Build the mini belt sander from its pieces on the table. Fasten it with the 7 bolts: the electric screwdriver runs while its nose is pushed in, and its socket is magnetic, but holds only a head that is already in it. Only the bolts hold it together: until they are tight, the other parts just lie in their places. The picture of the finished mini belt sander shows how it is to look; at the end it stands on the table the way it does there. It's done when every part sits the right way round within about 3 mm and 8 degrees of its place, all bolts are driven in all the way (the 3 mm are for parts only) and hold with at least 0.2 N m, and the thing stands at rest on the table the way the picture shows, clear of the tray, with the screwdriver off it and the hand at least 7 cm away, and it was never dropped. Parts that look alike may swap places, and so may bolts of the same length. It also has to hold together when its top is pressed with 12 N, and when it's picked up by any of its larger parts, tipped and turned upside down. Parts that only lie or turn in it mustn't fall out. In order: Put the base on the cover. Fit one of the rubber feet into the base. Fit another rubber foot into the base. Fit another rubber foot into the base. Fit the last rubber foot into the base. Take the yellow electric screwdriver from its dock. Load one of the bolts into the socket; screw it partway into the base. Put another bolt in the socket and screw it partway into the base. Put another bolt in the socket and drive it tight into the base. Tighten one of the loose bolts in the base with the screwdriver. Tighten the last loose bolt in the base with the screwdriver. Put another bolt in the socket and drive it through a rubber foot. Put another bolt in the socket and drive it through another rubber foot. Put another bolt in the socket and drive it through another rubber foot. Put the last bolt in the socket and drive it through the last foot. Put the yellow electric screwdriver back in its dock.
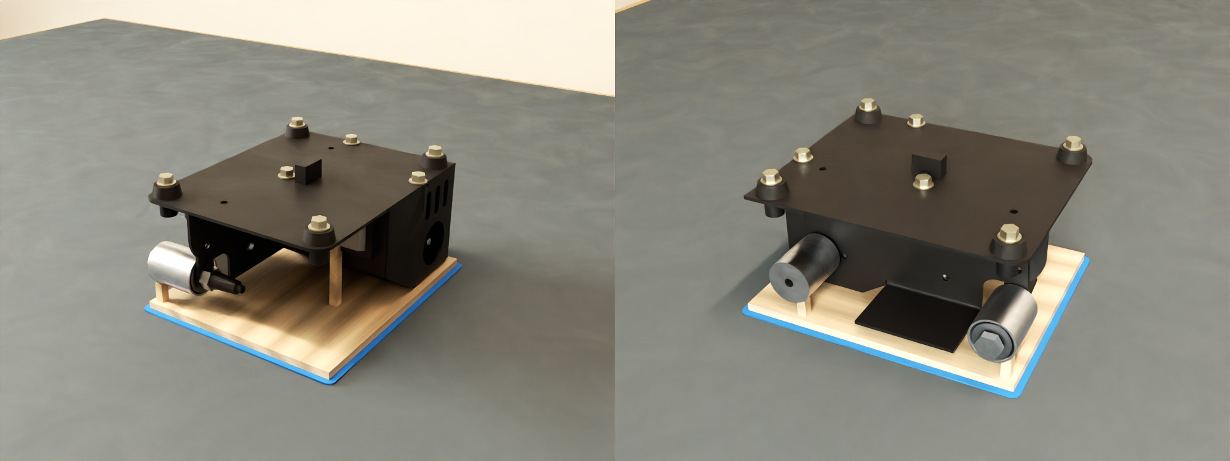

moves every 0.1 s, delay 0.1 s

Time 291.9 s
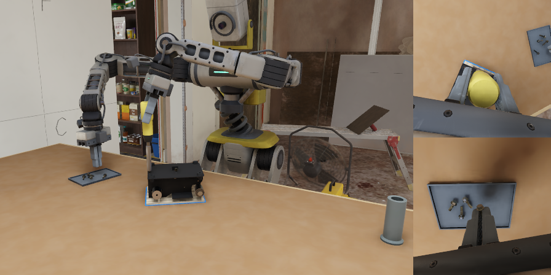C513 R407595544505600498546500589004e402513612 L457548495467594489466500594034e545513494

R520488496488463488500 L500507500
R521491496485463489500e499504510 L500507500
R520492495483464490500
R519493496481464491500
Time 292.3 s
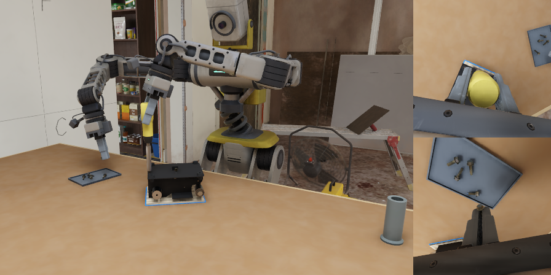C513 R416589542526596488495514599004e401515618 L457549495467594488466500594034e545513494

R519495496479465492500 L500507500
R519494496477466493500
R518494496475467494500
R518495496473469494500
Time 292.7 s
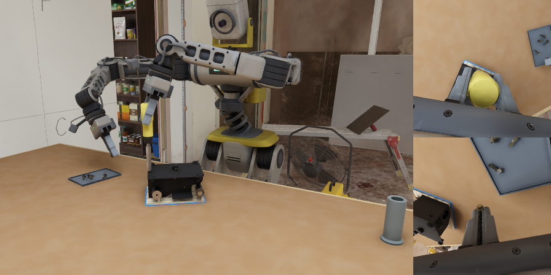C513 R425586541547586478451545575004e401519621 L457549495467594488466500594034e545513494

R517495496472470495500 L500507500
R517494497470471496500
R517493497469473497500
R517494496467475498500
